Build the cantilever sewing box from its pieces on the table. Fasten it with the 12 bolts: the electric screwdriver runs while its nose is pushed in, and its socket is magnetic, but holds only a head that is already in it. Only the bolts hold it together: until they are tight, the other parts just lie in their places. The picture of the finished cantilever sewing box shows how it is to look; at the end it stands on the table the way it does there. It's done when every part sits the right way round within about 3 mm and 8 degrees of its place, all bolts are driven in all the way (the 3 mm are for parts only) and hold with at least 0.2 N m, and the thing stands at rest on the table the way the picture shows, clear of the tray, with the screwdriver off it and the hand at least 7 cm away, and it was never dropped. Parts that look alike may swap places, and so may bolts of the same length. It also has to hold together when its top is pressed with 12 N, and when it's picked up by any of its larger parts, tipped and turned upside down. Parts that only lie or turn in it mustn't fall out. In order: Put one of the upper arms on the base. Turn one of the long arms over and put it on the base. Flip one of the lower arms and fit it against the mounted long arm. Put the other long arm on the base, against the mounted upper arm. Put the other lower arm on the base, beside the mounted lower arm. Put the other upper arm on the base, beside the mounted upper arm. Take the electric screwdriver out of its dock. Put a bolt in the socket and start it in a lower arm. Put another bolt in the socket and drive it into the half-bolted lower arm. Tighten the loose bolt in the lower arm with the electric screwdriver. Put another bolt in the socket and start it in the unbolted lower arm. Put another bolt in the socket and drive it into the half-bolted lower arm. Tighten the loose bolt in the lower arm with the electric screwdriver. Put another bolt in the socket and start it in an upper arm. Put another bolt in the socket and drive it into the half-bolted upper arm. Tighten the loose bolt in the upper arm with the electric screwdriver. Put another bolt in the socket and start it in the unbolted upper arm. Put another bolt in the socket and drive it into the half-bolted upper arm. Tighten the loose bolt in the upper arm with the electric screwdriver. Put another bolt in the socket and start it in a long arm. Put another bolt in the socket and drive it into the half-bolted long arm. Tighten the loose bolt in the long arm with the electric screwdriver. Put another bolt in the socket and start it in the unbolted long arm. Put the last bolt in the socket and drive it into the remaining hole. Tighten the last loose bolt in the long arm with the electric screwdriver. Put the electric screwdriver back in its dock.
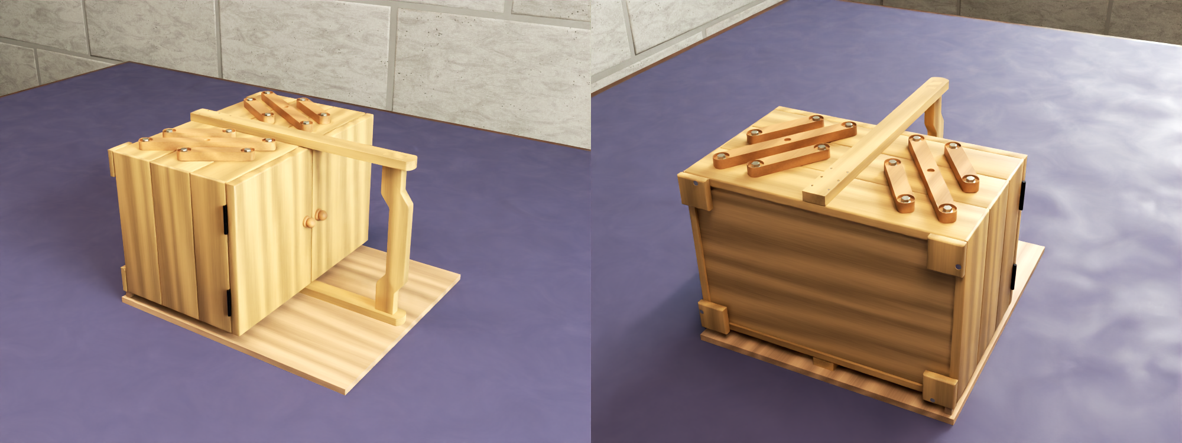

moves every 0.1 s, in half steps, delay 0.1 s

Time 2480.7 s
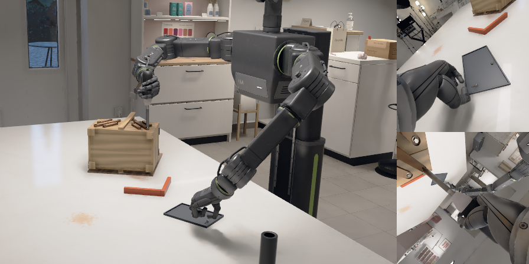C515 R453586673460521411591518463000t513539602i517547604m504528597r489539603l476540591e468558790 L509653578506598521596500473003t514472590i515449592m505463562r492466555l482467550e576559583

hold
hold
hold
hold
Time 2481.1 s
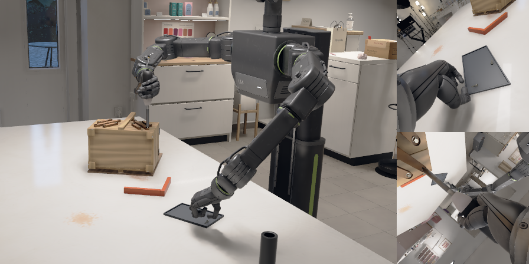C515 R453586673460521411591518463000t513539602i517547604m504528597r489539603l476540591e468558790 L509653578506598521596500473003t514472590i515449592m505463562r492466555l482467550e576559583

hold
hold
R503496503
hold
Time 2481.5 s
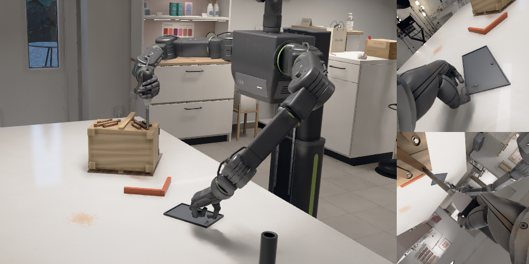C515 R453586673460521411591518463000t513539602i517547604m504528597r489539603l476540591e468558790 L509653578506598521596500473003t514472590i515449592m505463562r492466555l482467550e576559583

R506494503
hold
hold
R503500503
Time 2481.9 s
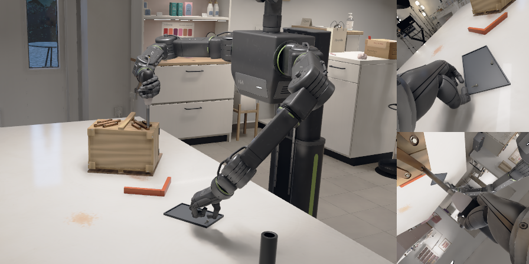C515 R454586673460521411591518463000t513539602i517547604m504528597r489539603l476540591e468557791 L509653578506598521596500473003t514472590i515449592m505463562r492466555l482467550e576559583

hold
R503502503
hold
R501500501
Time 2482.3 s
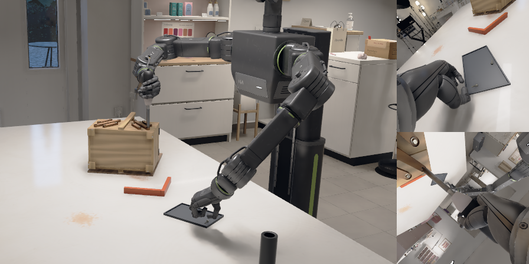C515 R454587673460521411591518463000t513539602i517547604m504528597r489539603l476540591e468558791 L509653578506598521596500473003t514472590i515449592m505463562r492466555l482467550e576559583

R501500501
hold
hold
hold
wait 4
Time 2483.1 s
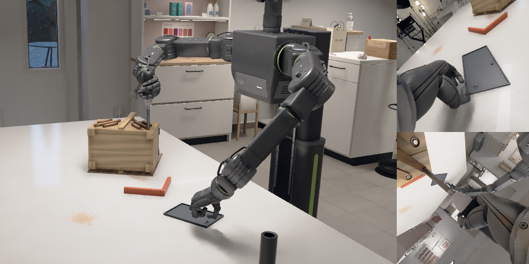C515 R454587673460521411591518463000t513539602i517547604m504528597r489539603l476540591e468558791 L509653578506598521596500473003t514472590i515449592m505463562r492466555l482467550e575559583

R503496503
hold
hold
R501498501
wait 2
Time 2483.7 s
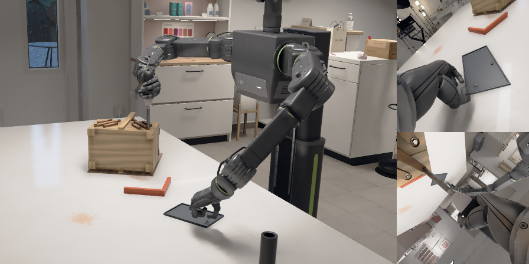C515 R454587673460521411591518463000t513539602i517547604m504528597r489539603l476540591e468558791 L509653578506598521596500473003t514472590i515449592m505463562r492466555l482467550e576559583

hold
hold
hold
R503498503
hold
R503500503
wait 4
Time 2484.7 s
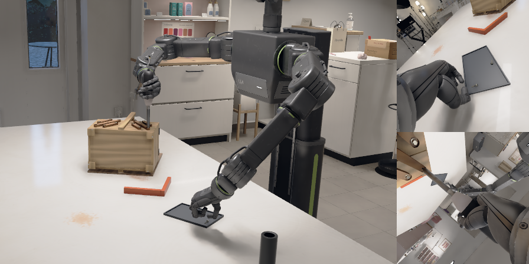C515 R454587673460521411591518463000t513539602i517547604m504528597r489539603l476540591e468558791 L509653578506598521596500473003t514472590i515449592m505463562r492466555l482467550e575559583

hold
Rl500498499
hold
hold
Rl500499500
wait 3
Rt498514494i500491496
R501500501t499519491i500488495m501497498l500498499
R501502501m501497497
R501506501
R501508501
hold
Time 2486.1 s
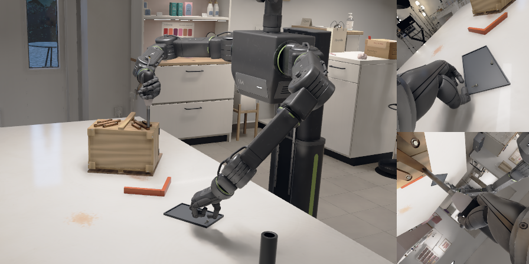C515 R454587673460521411591518463000t513540602i517547604m505527596r489539603l476540591e468558790 L509653578506598521596500473003t514472590i515449592m505463562r492466555l482467550e575559583

Rt500518491
R500504503
Ri500488495
hold
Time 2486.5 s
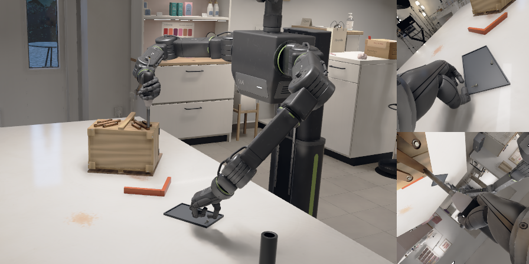C515 R454588673460521411591518463000t513540601i516547604m505527596r489539603l476540591e468558790 L509653578506598521596500473003t514472590i515449592m505463562r492466555l482467550e575559583

hold
hold
hold
hold
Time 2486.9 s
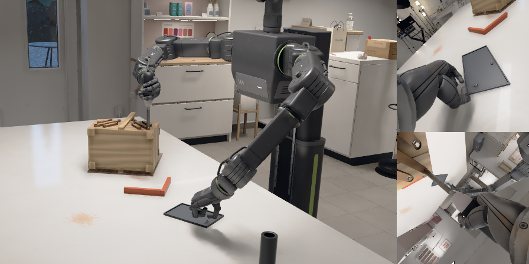C515 R454588673460521411591518463000t513540601i516547604m505527596r489539603l476540591e468558790 L509653578506598521596500473003t514472590i515449592m505463562r492466555l482467550e575559583

hold
R501504501
hold
hold
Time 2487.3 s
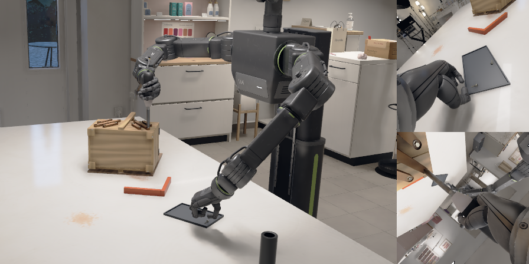C515 R454588673460521411591518463000t513540601i516547604m505527596r489539603l476540591e468558790 L509653578506598521596500473003t514472590i515449592m505463562r492466555l482467550e575559583

hold
hold
hold
hold
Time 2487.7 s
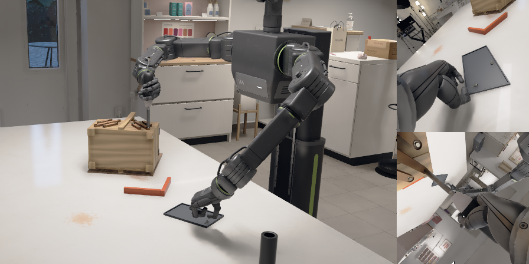C515 R454588673460522411591518463000t513540601i516547604m505527596r489539603l476540591e468558790 L509653578506598521596500473003t514472590i515449592m505463562r492466555l482467550e575559583

hold
hold
hold
R503504503i500487495
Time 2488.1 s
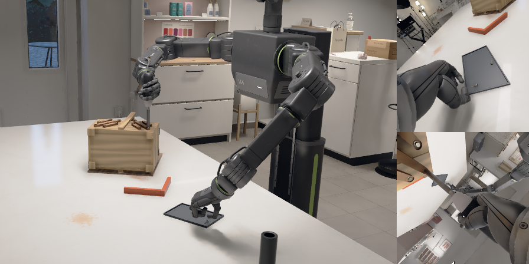C515 R454588673460522411591518463000t513540601i516547604m505527596r489539603l476540591e468558790 L509653578506598521596500473003t514472590i515449592m505463562r492466555l482467550e575559583

Rl499499500
hold
hold
hold
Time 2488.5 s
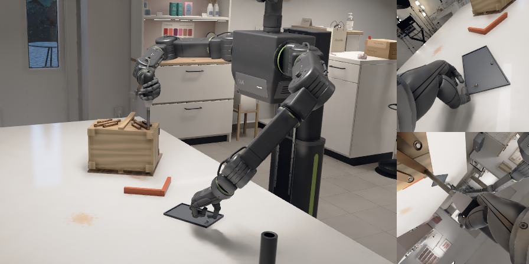C515 R454588673460522411591518463000t513540601i515547604m505527596r489539603l475540591e468558790 L509653578506598521596500473003t514472590i515449592m505463562r492466555l482467550e575559583

hold
hold
hold
Rl500498499
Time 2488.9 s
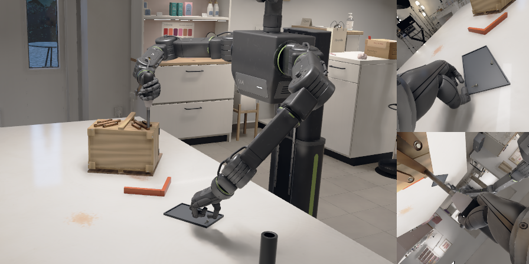C515 R454588673460521411591518463000t513540601i515547604m505527596r489539603l475540591e468558790 L509653578506598521596500473003t514472590i515449592m505463562r492466555l482467550e575559583

R501502501
Rm500498499
hold
R501504501
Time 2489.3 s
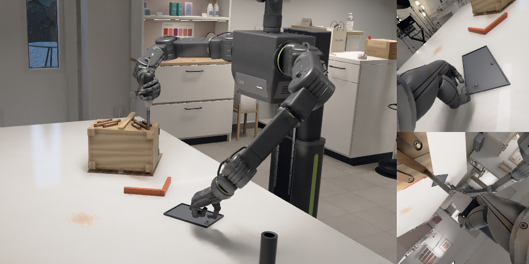C515 R454588673460521411591518463000t513540601i515547604m505528597r489539603l476540590e468558790 L509653578506598521596500473003t514472590i515449592m505463562r492466555l482467550e575559583

Rm500497498
hold
Rl499499500
hold
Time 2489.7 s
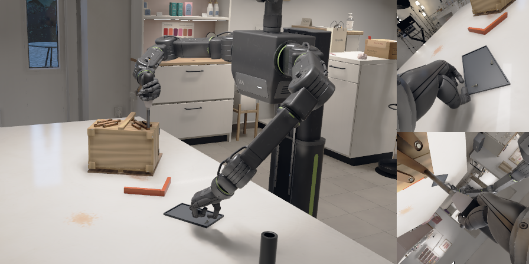C515 R454589673460522411591518463000t513540601i515547604m505528597r489539603l476540591e468558790 L509653578506598521596500473003t514472590i515449592m505463562r492466555l482467550e575559583

hold
Rt501517492
hold
hold
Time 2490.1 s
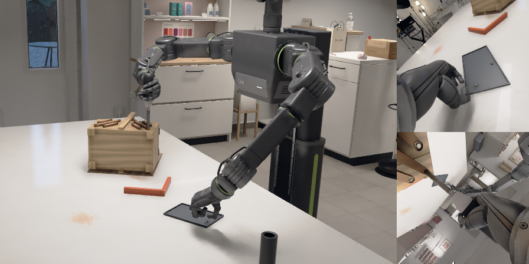C515 R454589673460522411591518463000t513540602i515547604m505528597r489539603l475540591e468558790 L509653578506598521596500473003t514472590i515449592m505463562r492466555l482467550e575559583

Rt500517492
hold
hold
hold
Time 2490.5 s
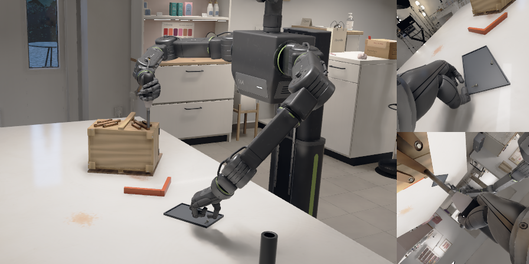C515 R454589673460522411591518463000t513540602i515547604m505528597r489539603l475540591e468558790 L509653578506598521596500473003t514472590i515449592m505463562r492466555l482467550e575559583

hold
hold
R501504501
R500504503
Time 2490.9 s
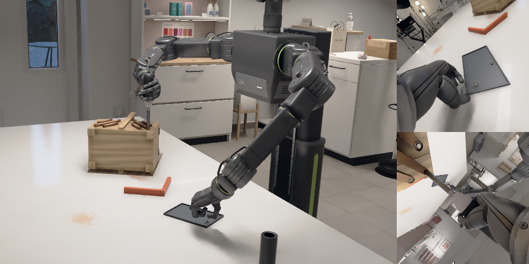C515 R454589673460521411591518463000t513540602i515547604m505528597r489539603l475540591e468559790 L509653578506598521596500473003t514472590i515449592m505463562r492466555l482467550e575559583

hold
hold
Rt500517492
hold
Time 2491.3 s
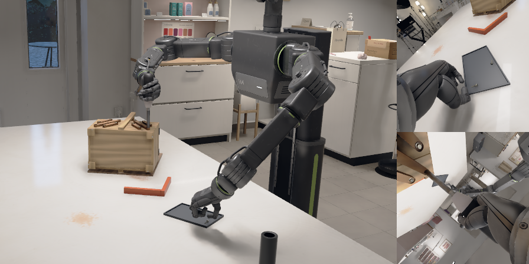C515 R454589673460522411591518463000t513540602i515547604m505528597r489539603l475540591e468559790 L509653578506598521596500473003t514472590i515449592m505463562r492466555l482467550e575559583

hold
hold
hold
hold
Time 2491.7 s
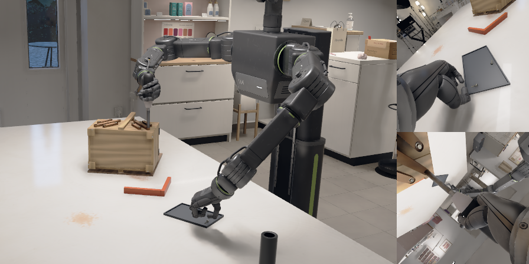C515 R454589673460522411591518463000t513540602i515547604m505528597r489539603l475540591e468559790 L509653578506598521596500473003t514472590i515449592m505463562r492466555l482467550e575559583

R501498501
R501496501
R501494501
Rl500498499
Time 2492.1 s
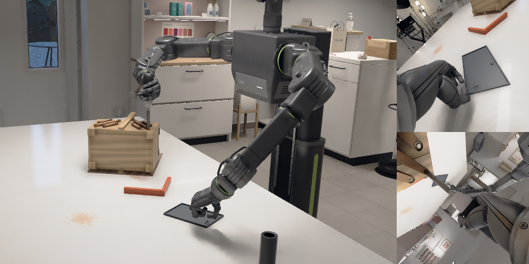C515 R454588673460522411591518463000t513540602i515547604m505528597r489539603l475540591e468558790 L509653578506598521596500473003t514472590i515449592m505463562r492466555l482467550e575559583

hold
hold
hold
hold
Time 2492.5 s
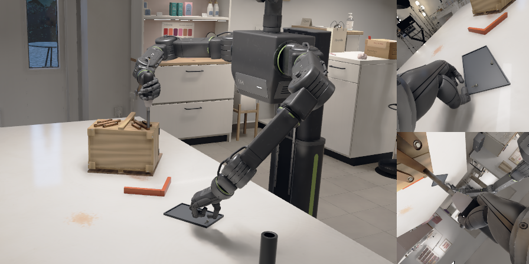C515 R454588673460521411591518463000t513540602i515547604m505528597r489539603l476540590e468558790 L509653578506598521596500473003t514472590i515449592m505463562r492466555l482467550e575559583

Ri502486494l499499500
Rt499515493i502487495
R503498503t499514494i500489496m500498498
R500494503t498513495i498491497
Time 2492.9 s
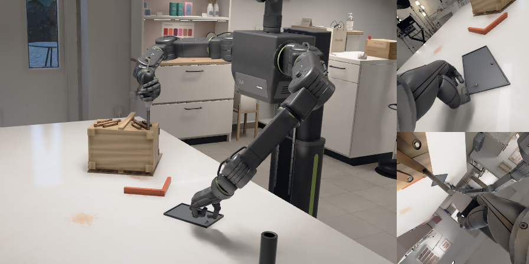C515 R454588673460521411591518463000t513539602i519546604m505527597r489539603l476540591e468558790 L509653578506598521596500473003t514472590i515449592m505463562r492466555l482467550e575559583

R500492503t498512495m500499499l500498500
R500490503
R501490504
Rt498511496i499491497
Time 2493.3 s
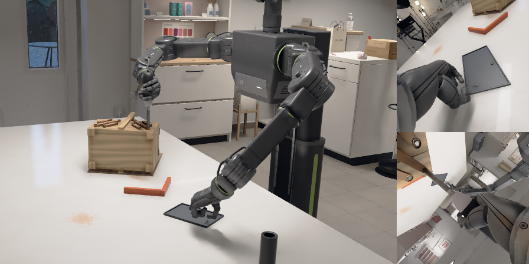C515 R454587673460521411591518463000t513539602i518547604m504528597r489539603l476540591e468558791 L509653578506598521596500473003t514472590i515449592m505463562r492466555l482467550e576559583

R503496503m500499500
hold
hold
hold
hold
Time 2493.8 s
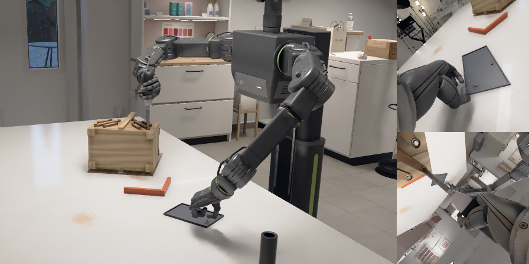C515 R454587673460521411591518463000t513539602i518547604m504528597r489539603l476540591e468558791 L509653578506598521596500473003t514472590i515449592m505463562r492466555l482467550e576559583

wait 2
Rl501498499
R501496501t499511496
R501492501
R503486503
R501480504l500499500
R495472513
R489464524
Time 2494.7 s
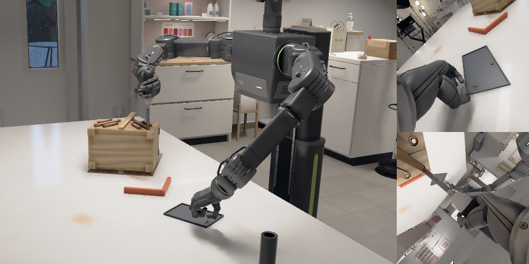C515 R454585673460521411591518463000t514538602i518547604m504528597r489539603l476540591e468556791 L509653578506598521596500473003t514472590i515449592m505463562r492466555l482467550e576559583

R478460543
R467458564497500500500
R457470579
R451490588
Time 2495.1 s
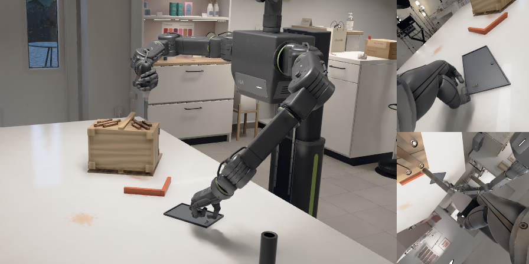C515 R450579680460520411591518463000t514538602i518547604m504528597r489539603l476540591e473555798 L509653578506598521596500473003t514472590i515449592m505463562r492466555l482467550e576559583

R452512586499500499500
R455530578499500499500
R467534561499500499500m500499499
R478530543
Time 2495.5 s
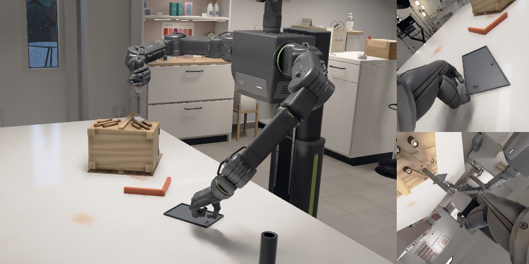C515 R442581694460519410591517463000t514538602i518547604m504528597r489539603l476540591e478556804 L509653578506598521596500473003t514472590i515449592m505463562r492466555l482467550e575559583

R488518525
R495508513500500500500i499490496l501498499
hold
R501500501
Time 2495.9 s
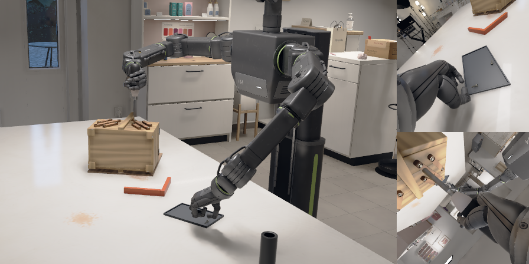C515 R439584698460518410591516463000t514538602i518547604m504528597r489539603l477540591e478557804 L509653578506598521596500473003t514472590i515449592m505463562r492466555l482467550e575559583

Ri499491497
Rl500499500
Rt498512495
hold
hold
hold
hold
hold
Rt498511496
hold
hold
hold
hold
hold
hold
hold
hold
hold
hold
hold
Rl500499500
hold
hold
Rl501498499
hold
hold
hold
Rl500499500
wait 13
Rt497512495
hold
hold
hold
hold
hold
R503500503
R503504506
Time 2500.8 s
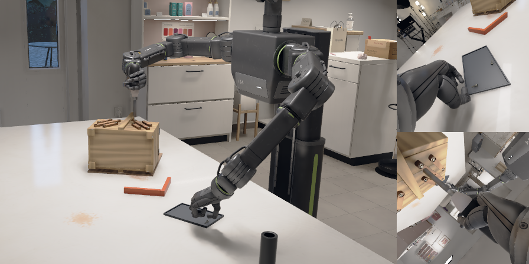C515 R439584698460518410591516463000t513539602i516547604m504528597r489539603l476540591e478557804 L509653578506598521596500473003t514472590i515449592m505463562r492466555l482467550e575559583

R503506506
R504506504
R504506502
R504506502
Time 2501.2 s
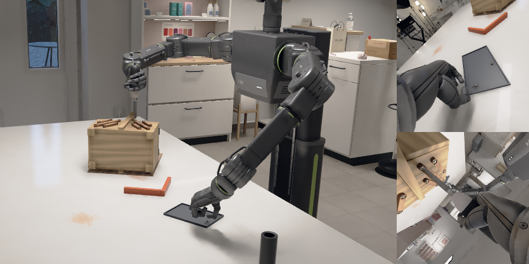C515 R439586698460518410591516463000t513539602i516547604m504528597r489539603l476540591e479557805 L509653578506598521596500473003t514472590i515449592m505463562r492466555l482467550e575559583

R503506500
R503504500
R503504500
R503504503
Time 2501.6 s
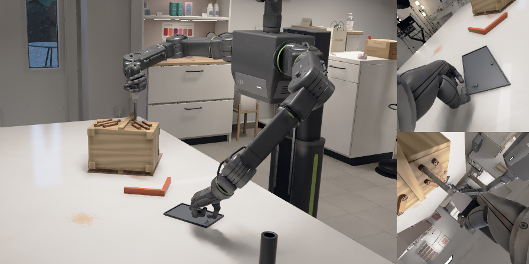C515 R440587698460518410591516463000t513539602i516547604m504528597r489539603l476540591e478558804 L509653578506598521596500473003t514472590i515449592m505463562r492466555l482467550e575559583

hold
hold
Rt498511496
Rl502498499
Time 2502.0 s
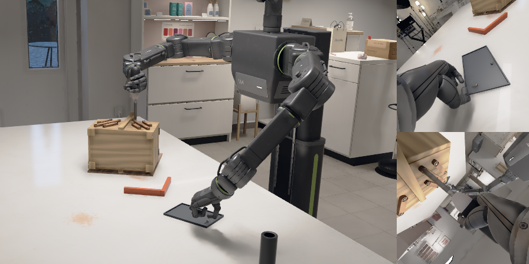C515 R440587698460519410591516463000t513539602i516547604m504528597r489539603l476540591e478558804 L509653578506598521596500473003t514472590i515449592m505463562r492466555l482467550e575559583

hold
hold
Rt499517492i500487495m501498499
R503504500t499519491i500486494m501498498
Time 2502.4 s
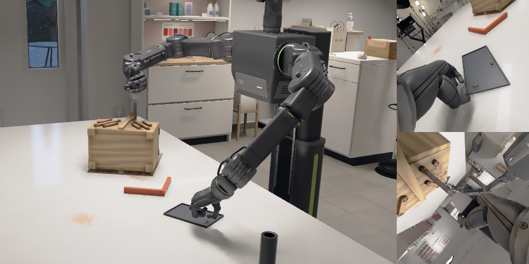C515 R440587698460519410591516463000t513539602i516547604m505528597r489539603l476539591e478558804 L509653578506598521596500473003t514472590i515449592m505463562r492466555l482467550e575559583

Rl501499500
R503508500m500497497
R501508501m500497498
Rl502498499
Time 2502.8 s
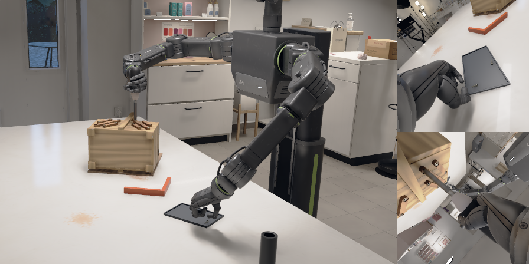C515 R440587698460519410591517463000t512539602i515547604m505527596r489539603l475540591e478558804 L509653578506598521596500473003t514472590i515449592m505463562r492466555l482467550e575559583

R501506501
Rm500498498
Rl501499500
Rl500499500
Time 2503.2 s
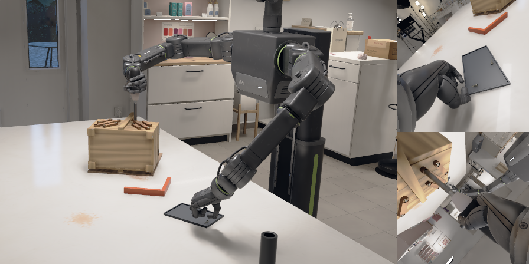C515 R440588698460519410591516463000t512539602i514547604m505527596r489539603l476539591e478558804 L509653578506598521596500473003t514472590i515449592m505463562r492466555l482467550e575559583

hold
Rm500498499
hold
R501504501
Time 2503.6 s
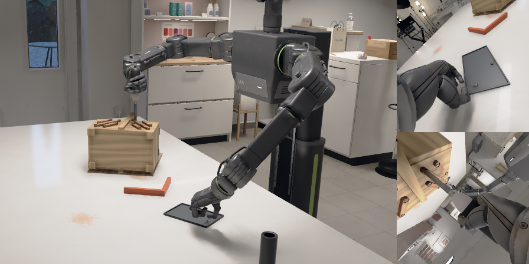C515 R440588698460519410591517463000t512539602i514547604m505528597r489539603l475540591e478558804 L509653578506598521596500473003t514472590i515449592m505463562r492466555l482467550e575559583

hold
Ri502486494
hold
hold
